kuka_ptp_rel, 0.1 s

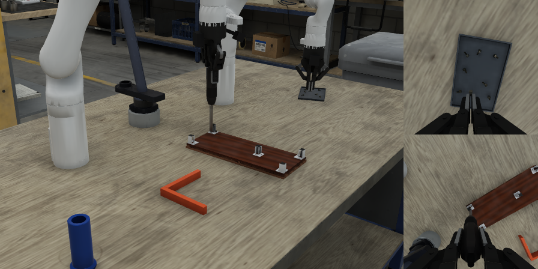R joints 47 23 -24 102 11 57 -14, 240 43 198, 1 0 -100, 87 -49 0, 28. L joints -40 32 15 126 -21 26 -51, 279 587 49, 1 -4 -100, 83 55 -1, 2. Camera 1074 -1027 571, -58 72 -38, 77 63 1

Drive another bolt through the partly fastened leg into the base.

R: GRIP(0.0)
L: PTP_REL {A1 0.04, A2 -0.76, A3 -1.60, A4 -0.04, A5 1.93, A6 2.19, A7 3.30}
L: GRIP(0.0)
